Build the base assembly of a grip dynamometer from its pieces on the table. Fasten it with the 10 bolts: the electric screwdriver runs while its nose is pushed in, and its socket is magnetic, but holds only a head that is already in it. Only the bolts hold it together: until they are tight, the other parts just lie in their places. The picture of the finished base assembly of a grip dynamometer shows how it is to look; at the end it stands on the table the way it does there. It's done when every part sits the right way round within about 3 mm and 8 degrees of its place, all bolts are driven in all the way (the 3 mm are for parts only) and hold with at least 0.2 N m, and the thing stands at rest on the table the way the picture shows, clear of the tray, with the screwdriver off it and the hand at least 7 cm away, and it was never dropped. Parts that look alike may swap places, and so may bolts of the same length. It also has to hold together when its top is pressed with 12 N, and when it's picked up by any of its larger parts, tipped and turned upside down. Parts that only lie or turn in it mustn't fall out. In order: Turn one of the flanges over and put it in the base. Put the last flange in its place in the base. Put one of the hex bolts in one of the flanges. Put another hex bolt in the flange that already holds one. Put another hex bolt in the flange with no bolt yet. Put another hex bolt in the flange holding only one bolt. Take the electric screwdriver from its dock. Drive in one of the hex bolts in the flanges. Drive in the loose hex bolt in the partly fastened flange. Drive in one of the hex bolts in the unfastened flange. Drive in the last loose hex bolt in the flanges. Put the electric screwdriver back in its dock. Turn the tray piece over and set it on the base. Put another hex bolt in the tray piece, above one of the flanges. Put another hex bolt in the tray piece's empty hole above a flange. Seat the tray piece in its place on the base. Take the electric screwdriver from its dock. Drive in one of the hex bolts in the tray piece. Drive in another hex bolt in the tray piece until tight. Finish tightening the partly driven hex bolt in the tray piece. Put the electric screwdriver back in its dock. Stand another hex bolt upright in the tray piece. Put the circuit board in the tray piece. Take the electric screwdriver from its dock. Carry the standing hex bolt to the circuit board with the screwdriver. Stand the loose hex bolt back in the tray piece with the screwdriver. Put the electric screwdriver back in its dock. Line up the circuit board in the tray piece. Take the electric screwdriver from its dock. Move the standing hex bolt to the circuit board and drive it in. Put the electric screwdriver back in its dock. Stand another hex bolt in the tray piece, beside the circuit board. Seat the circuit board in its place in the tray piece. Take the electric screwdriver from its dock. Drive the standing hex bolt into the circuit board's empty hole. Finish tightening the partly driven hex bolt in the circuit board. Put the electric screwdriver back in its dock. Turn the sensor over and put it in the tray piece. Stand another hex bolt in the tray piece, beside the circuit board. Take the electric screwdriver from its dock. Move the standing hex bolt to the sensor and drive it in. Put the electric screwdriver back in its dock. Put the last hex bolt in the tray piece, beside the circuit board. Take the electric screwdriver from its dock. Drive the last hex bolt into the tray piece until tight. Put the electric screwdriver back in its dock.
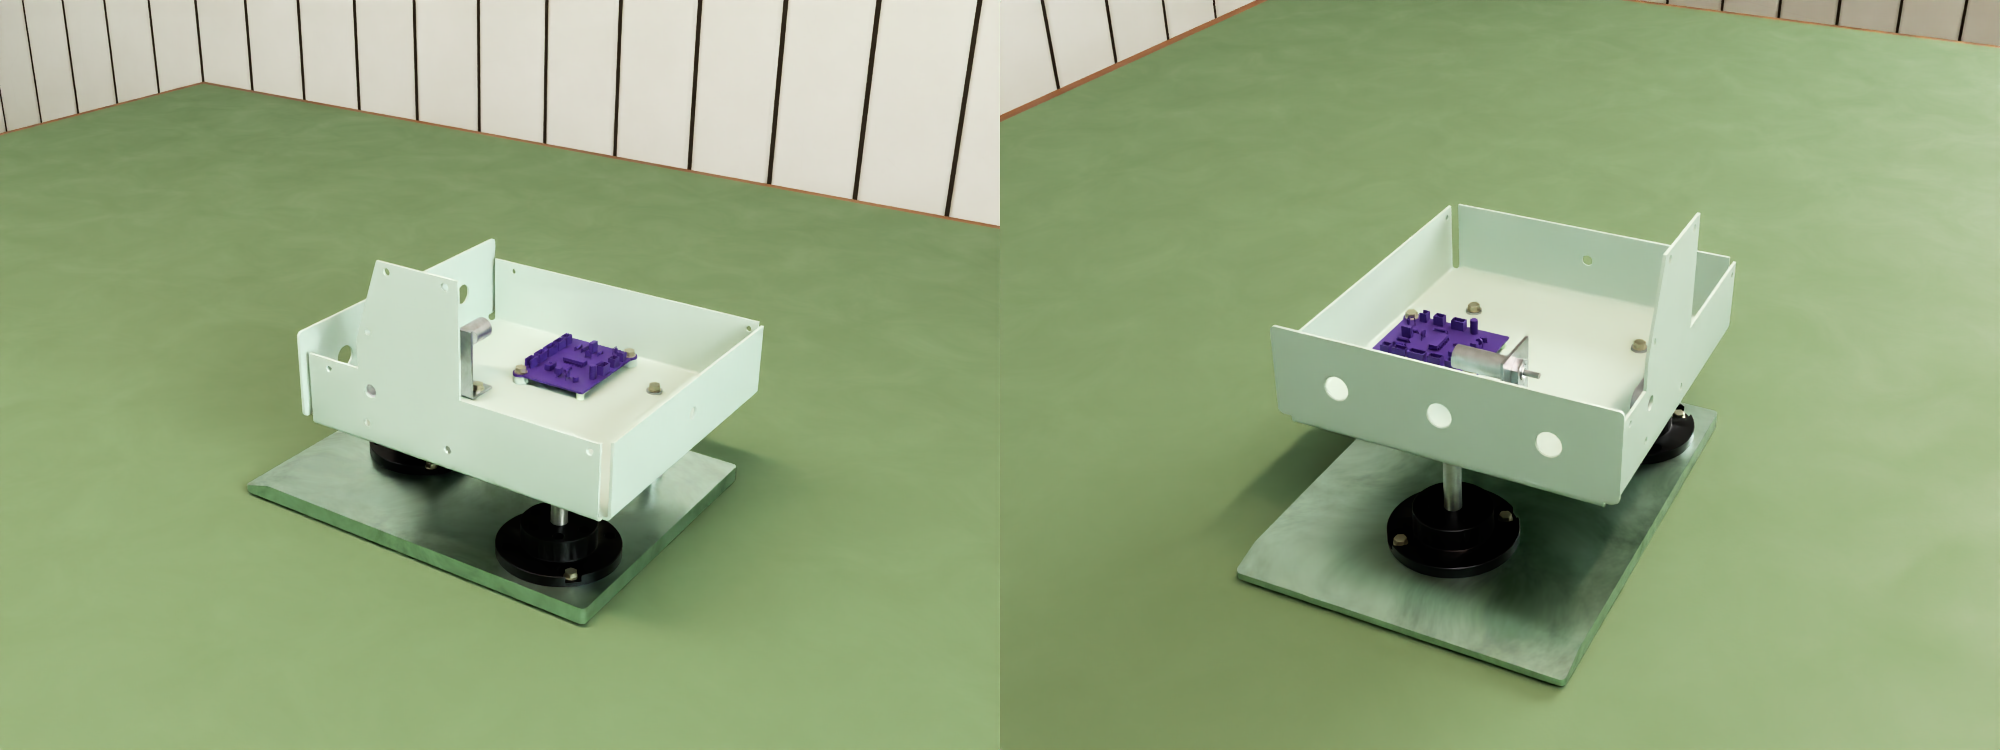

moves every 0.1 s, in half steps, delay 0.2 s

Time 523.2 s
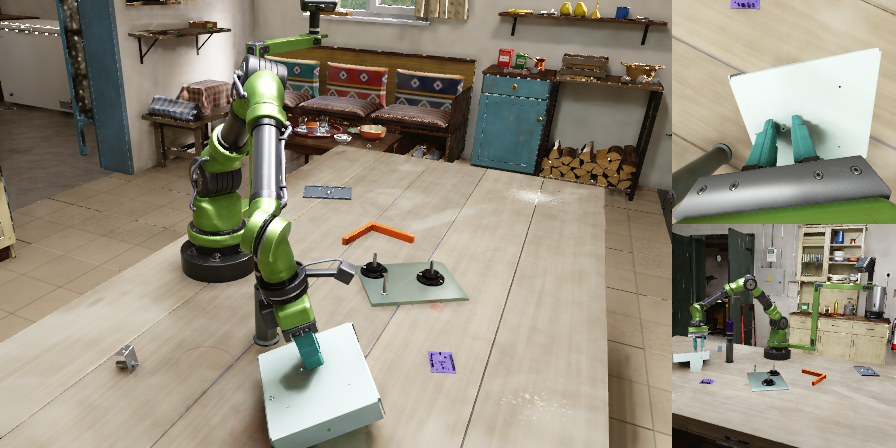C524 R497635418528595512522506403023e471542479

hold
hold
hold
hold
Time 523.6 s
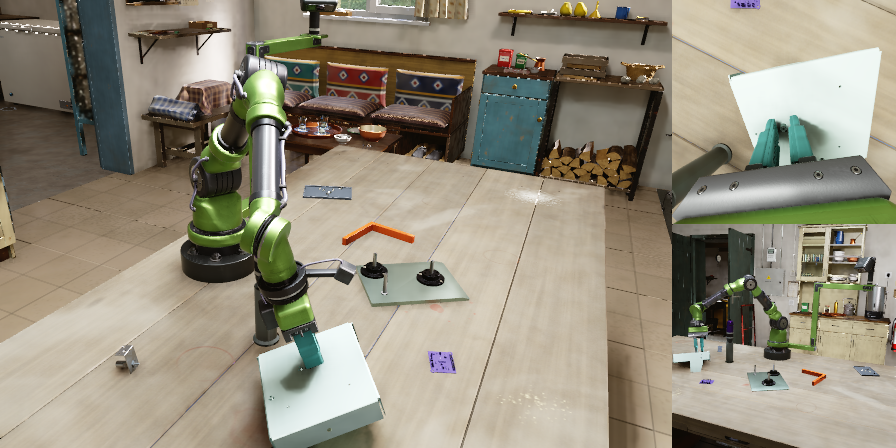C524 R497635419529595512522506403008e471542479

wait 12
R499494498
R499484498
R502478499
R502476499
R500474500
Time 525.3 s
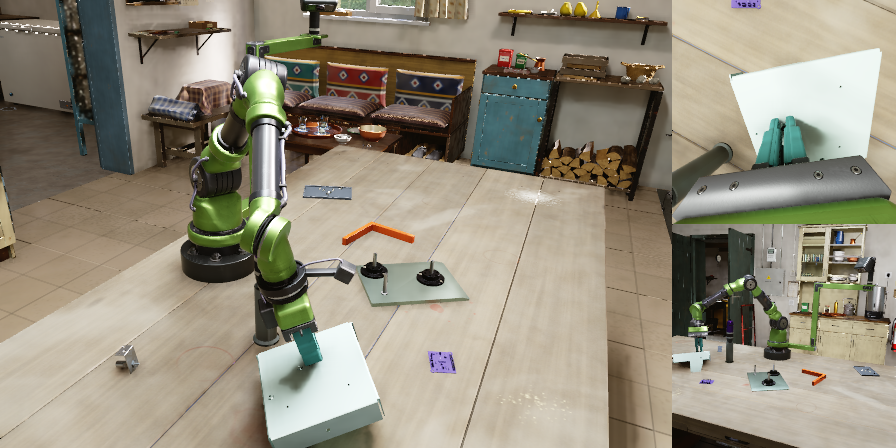C524 R496633418528595512522506403009e471541479

R499474498
R499482498
hold
hold
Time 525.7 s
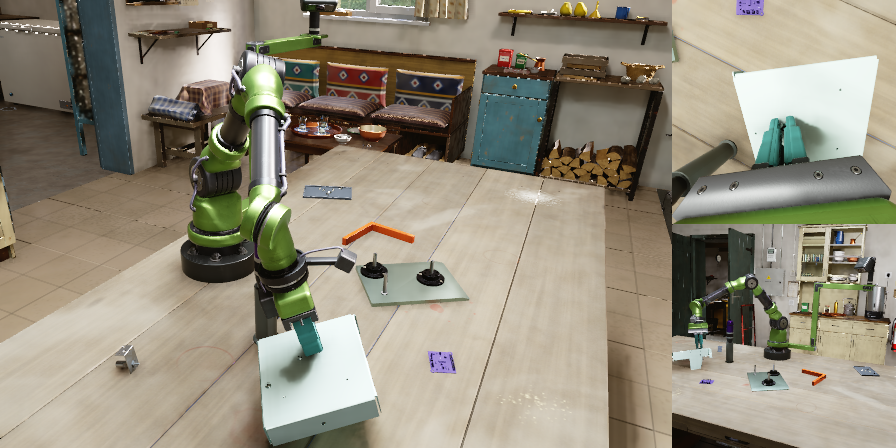C524 R497629418528595512522506403009e470540480

R500496500
hold
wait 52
R500492500
R500476500499506498500
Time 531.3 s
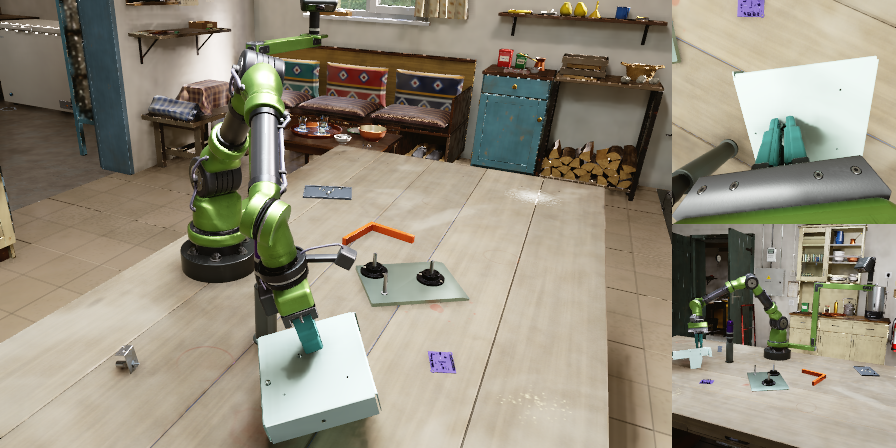C524 R497629418528595512522506403009e470540480

R503454501499514498500
R504432505497526499500
R508420508500538500500
R509424511510546498500
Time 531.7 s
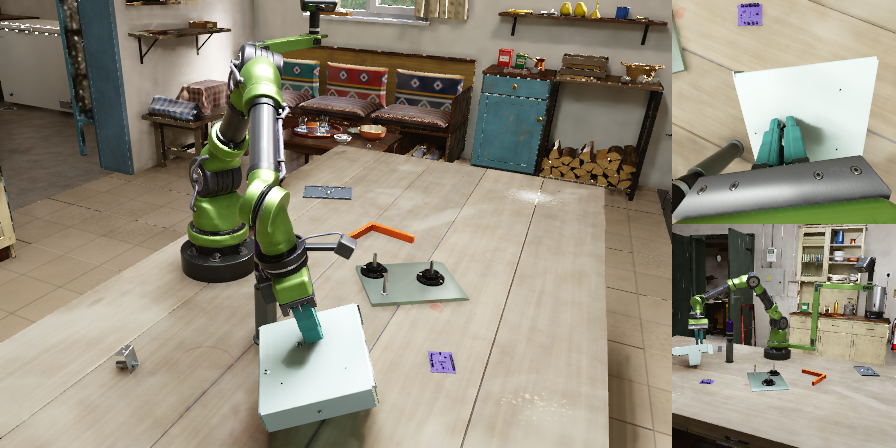C524 R497618419530595508508506400009e469537485

R509442516524546494500
R508468518535542491500
R508486518543536488500
R510494518547532484500
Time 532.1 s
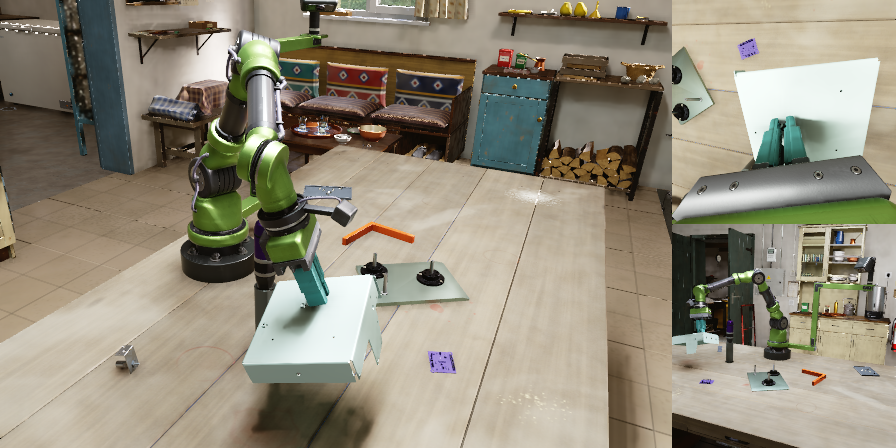C524 R499609423537591516476526407009e467534488

R511494515549530481500
R511492515548528479500
R509490516547526478500
R511490515549524472500
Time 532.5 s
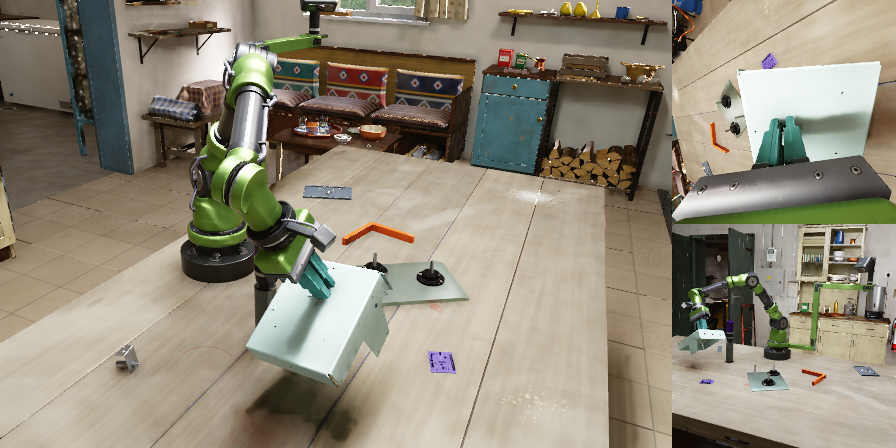C524 R501608426552578535464557426009e466539480

R511494515548520470500
R509508516549514468500
R509520516549508468500
R506526515550504465500
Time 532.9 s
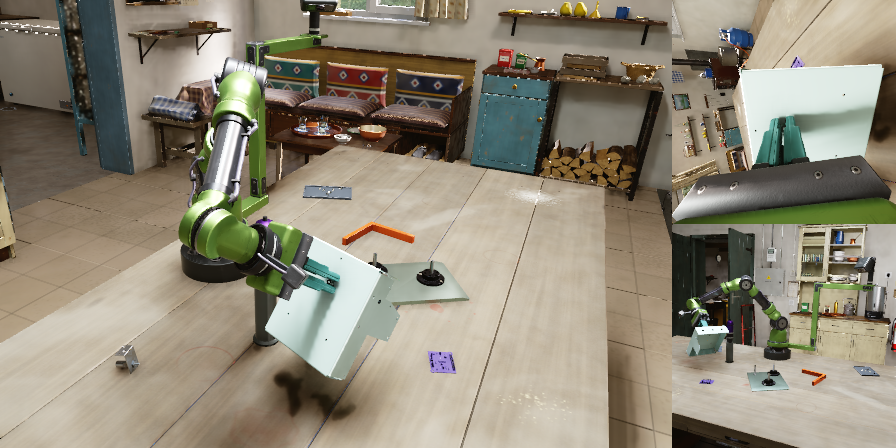C524 R503608430572549549471586457009e463545471

R506522513548502466500
R504514509543500468500
R503510507535500474500
R502518504520500485500
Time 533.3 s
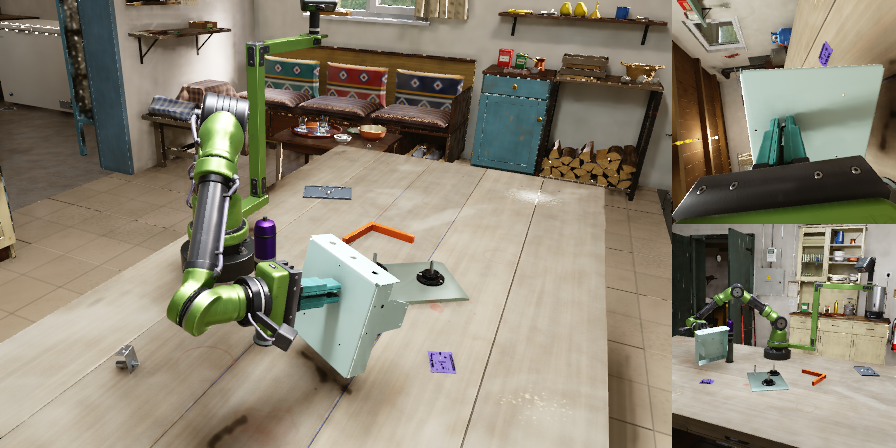C524 R505613433581507559496600493009e457557459

R501524502
R501516502502500499500
hold
hold
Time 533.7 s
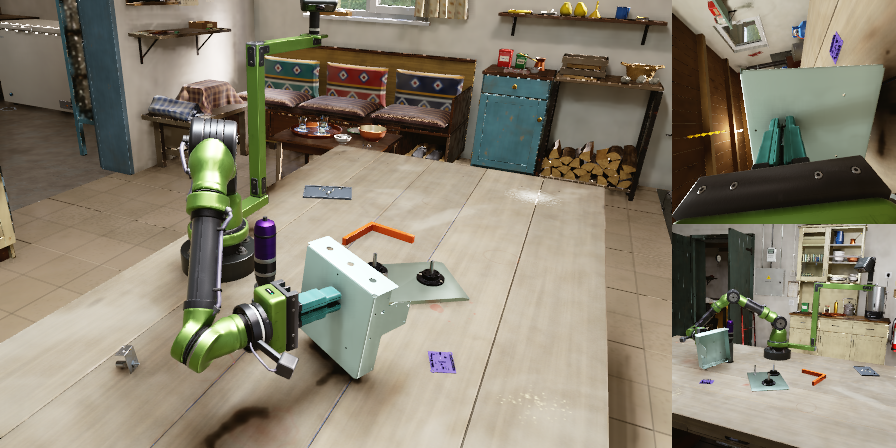C524 R505617433581501559500600499009e455562455

R500498500
R500498500504500498500
hold
hold
hold
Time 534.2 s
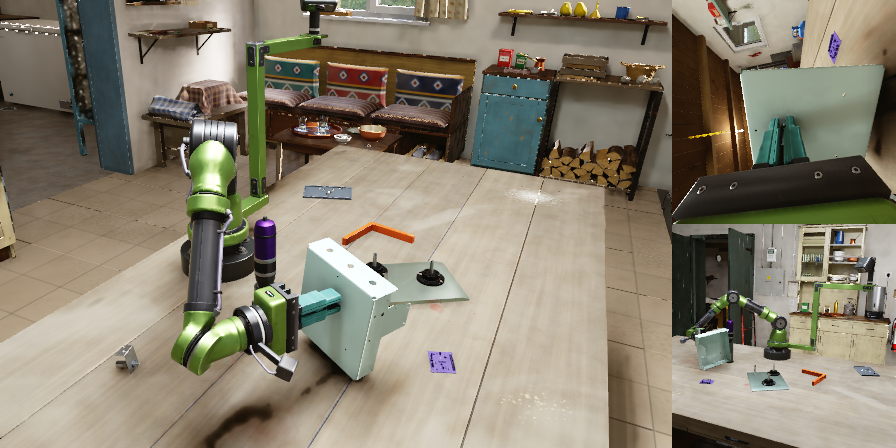C524 R505617433581501559499600500009e455563455

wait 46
R502502499498502494500
R504506498493506490500
R504510498491510489500
R503510497491510489500
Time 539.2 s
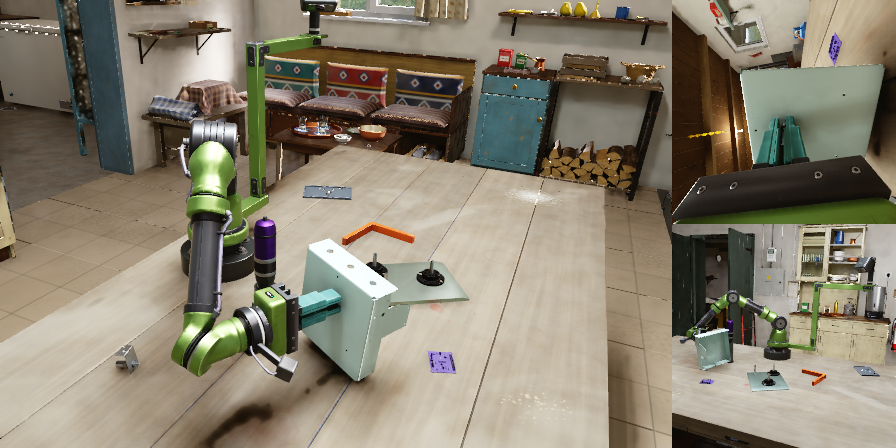C524 R505618433583499556504600496009e455563455

R502512499492508491500
R502514499495506493500
R500514500498504496500
R500508500
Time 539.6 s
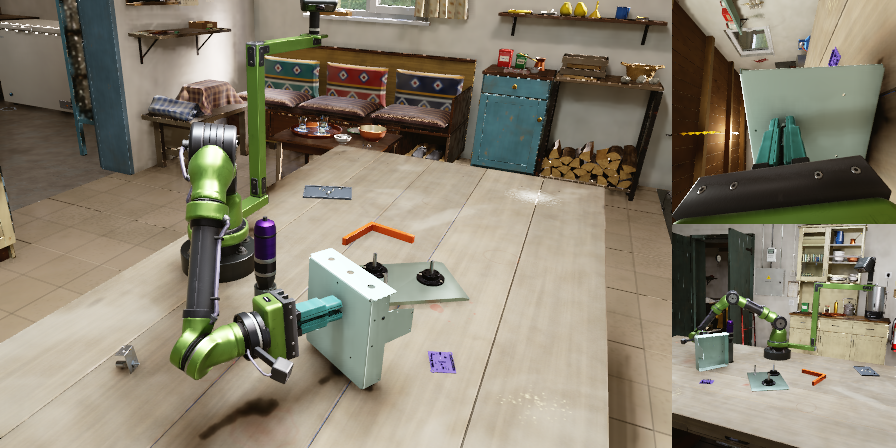C524 R506622433586498552508599490009e455564454

R500502500501500497500
hold
hold
hold
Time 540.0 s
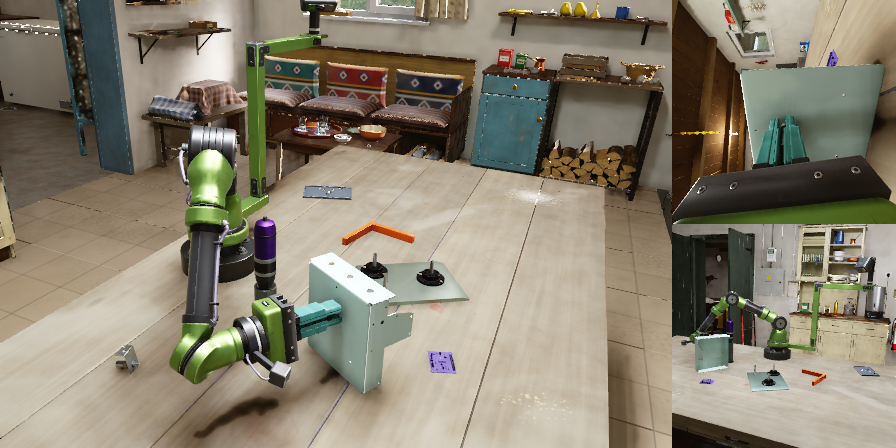C524 R506622433586497552509599490009e455565454

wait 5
R500500500
R500498500500500500514
R500498500500500500510
hold
hold
R500502500
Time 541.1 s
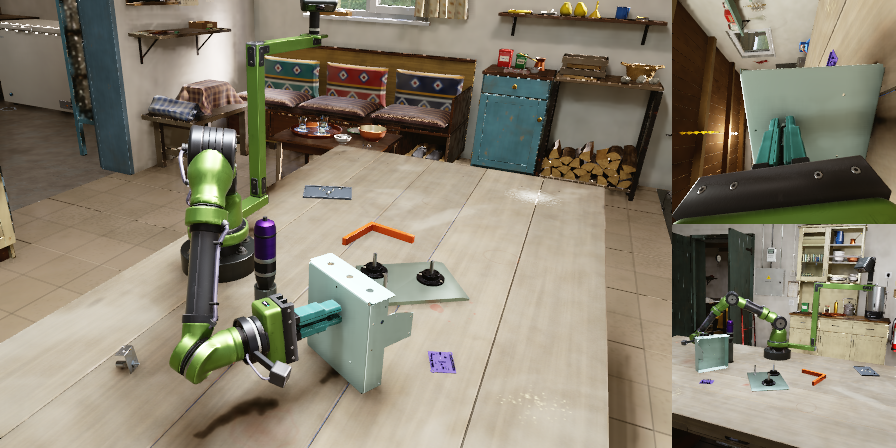C524 R506622433586497552509599490023e455565454

hold
R497500499500500500503
R486500493
R474502485500500500506
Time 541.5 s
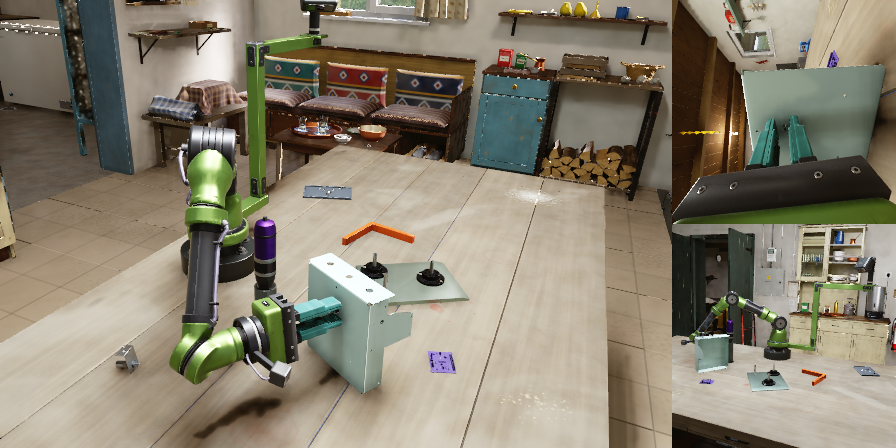C524 R505622433586497552509599490019e454565454

R471502484
R477502486
R486500493
R494500496
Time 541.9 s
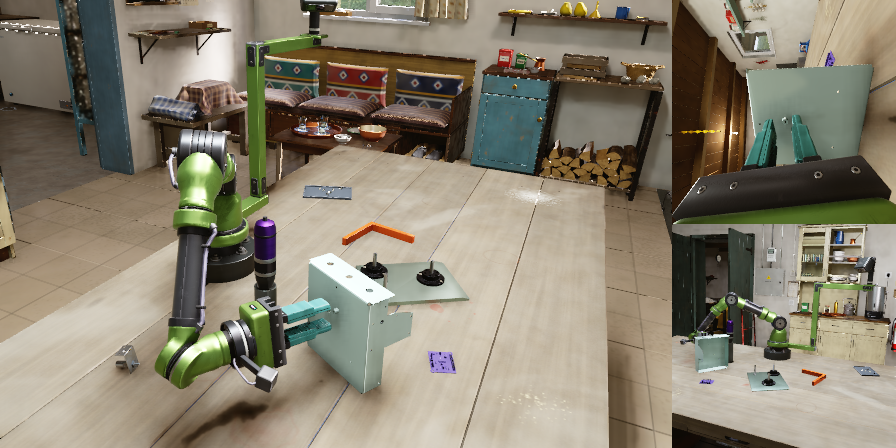C524 R500622430586497552509599490025e450566452

hold
hold
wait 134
R497490499496500502500
R490474498492500506500
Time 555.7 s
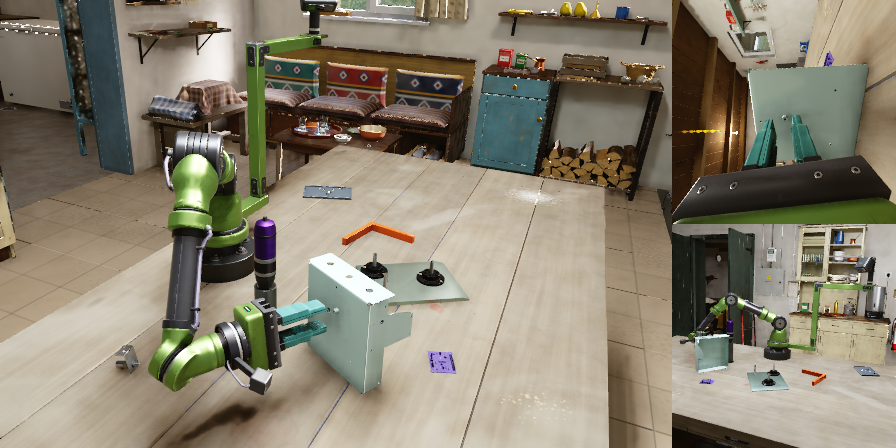C524 R499622429586497552509599490025e450567452

R492454508479500511500
R501436523464500518500
R511424535454496524500
R511416536449494529500
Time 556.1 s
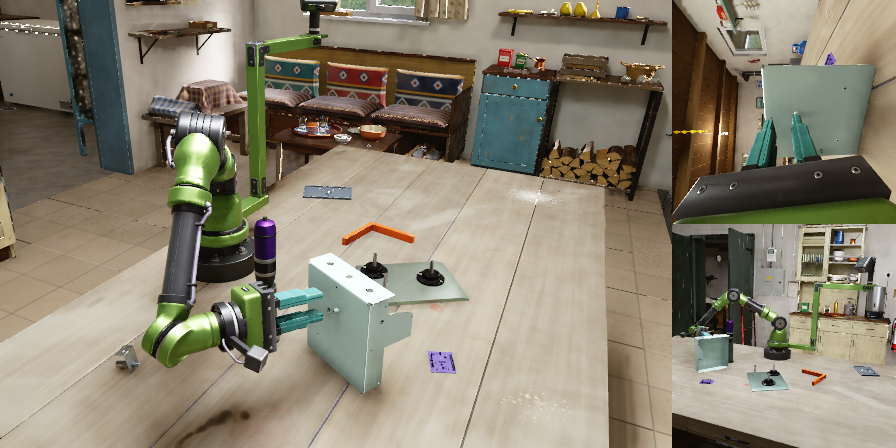C524 R499613431585512551501597475025e452554459

R511416535447492529500
R512422532447488529500
R513432529448484531500
R515442524449482533504
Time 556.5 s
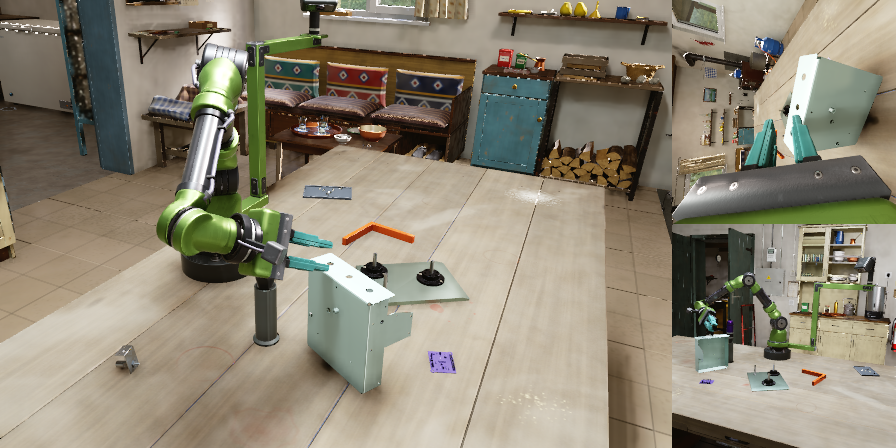C524 R501596438576548544485578440025e457534483

R518456521450480535500
R520468515450478535500
R521482513452474536500
R523492508456474539497
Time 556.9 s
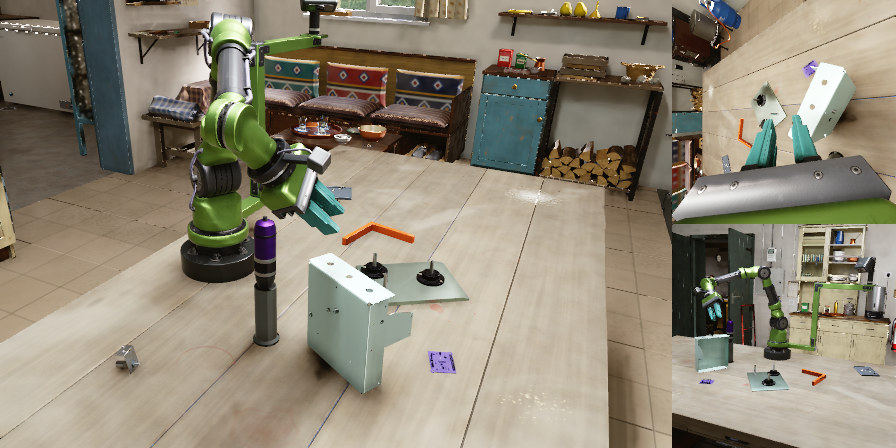C524 R505586443551582526481541411029e455525500

R526500504458472540500
R526502500461470541500
R526506500464470542500
R526512500467470545500
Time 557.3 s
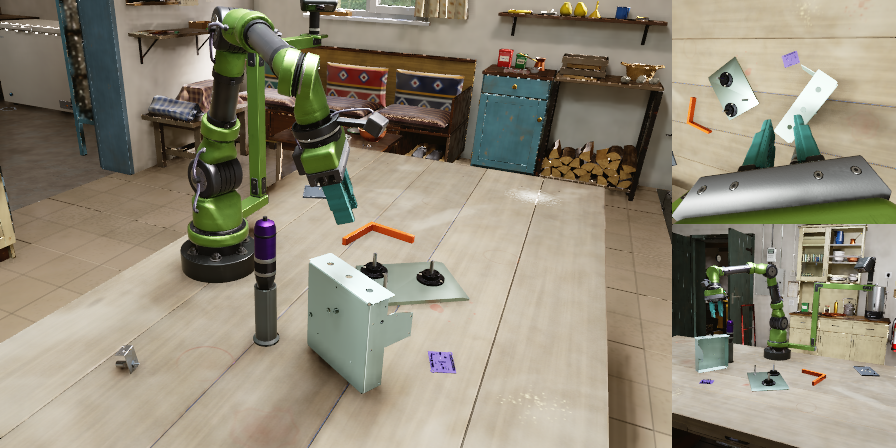C524 R510585443525596509492512401026e458524506

R529522496468470547500
R534530492471470548500
R538540488474470551500
R542550486477470552500
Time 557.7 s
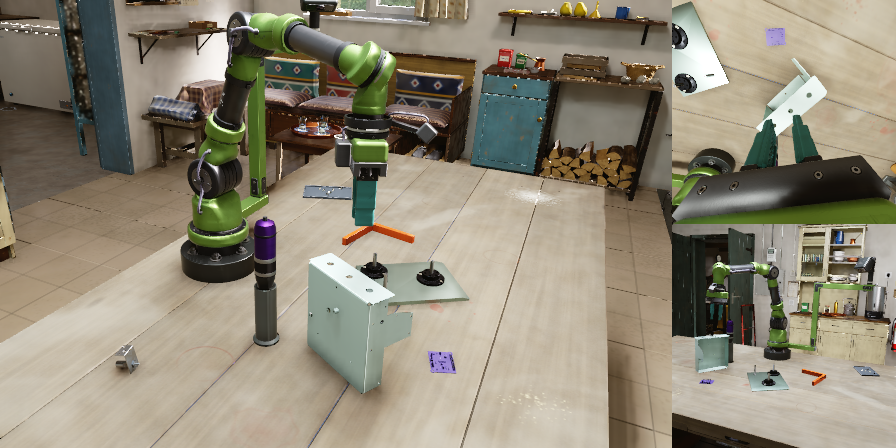C524 R517590442488598485517487402026e468527506

R547560484479470553500
R552570480482472554500
R555576481484476553500
R555576481485478552500
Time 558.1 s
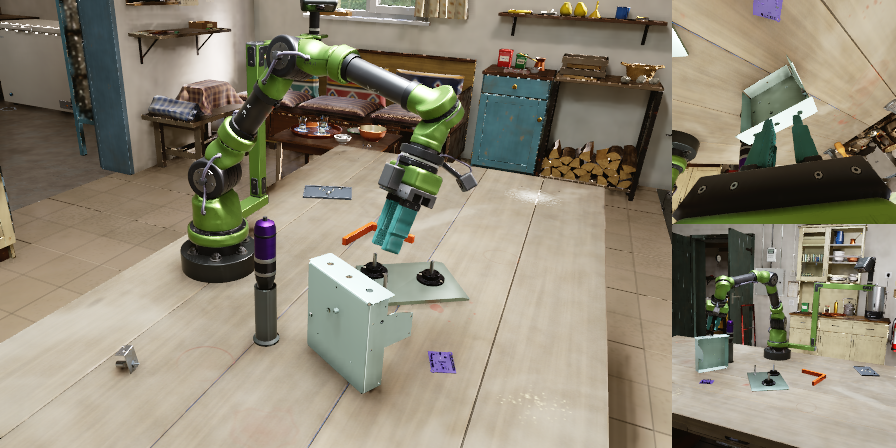C524 R528603438456583466543486411026e488540504

R551570482489480550500
R547564484492482547500
R530552485495488533500
R509538485497494519500
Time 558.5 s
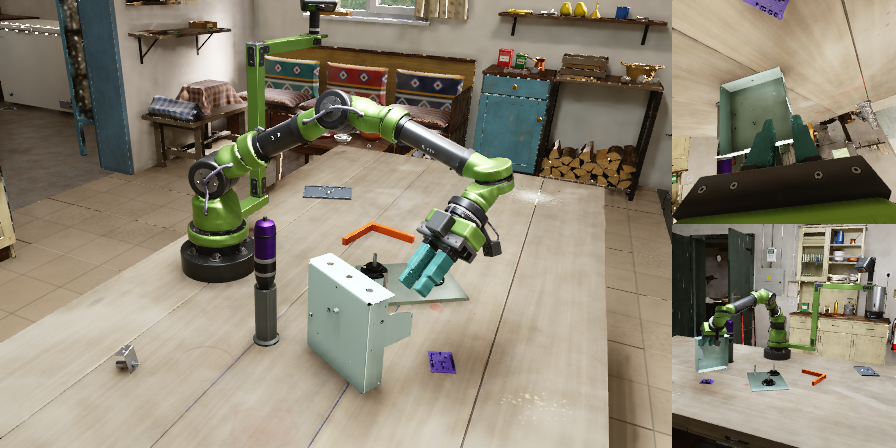C524 R537616435438563454557496418026e508566502

R495520489
R496508495
R499502498
R500500500500498500500
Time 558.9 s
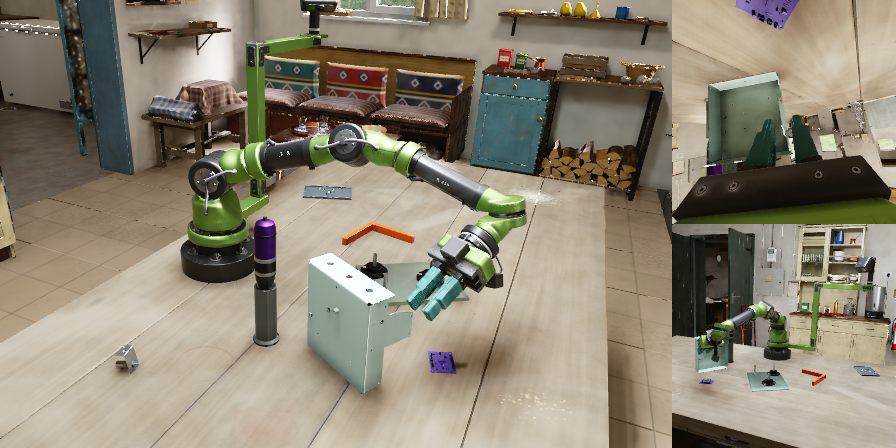C524 R538621433434557451559500419026e511574501

R500500500
hold
hold
hold
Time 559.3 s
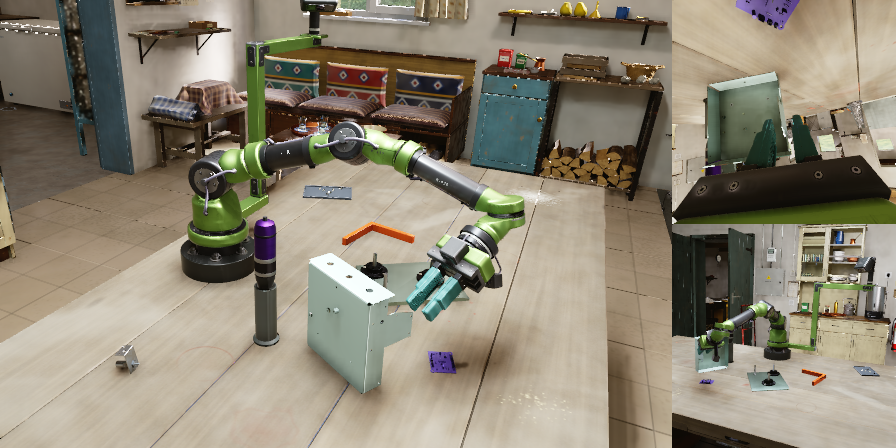C524 R538621433434557451560500420026e511573501

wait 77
R494504496500500500503
R485514491
R478522485500502500497
R473524483
R471524482500500500495
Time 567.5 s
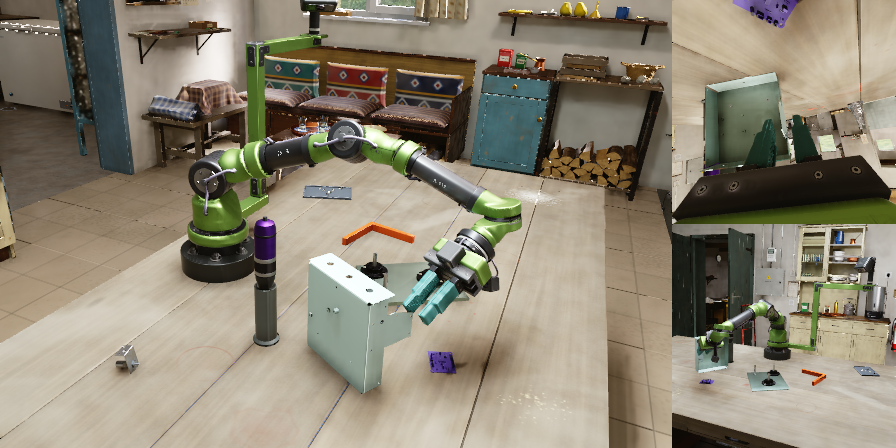C524 R535624431434557451559500420026e510572500

R473526483
R473526483
R473524483
R473522483500502500496
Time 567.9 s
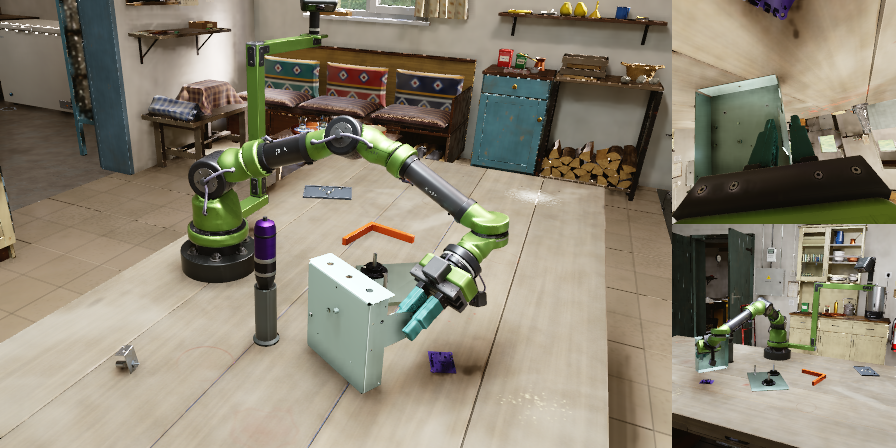C524 R528630427434557451560500420021e509570499

R476522484
R482518488
R491508493
hold
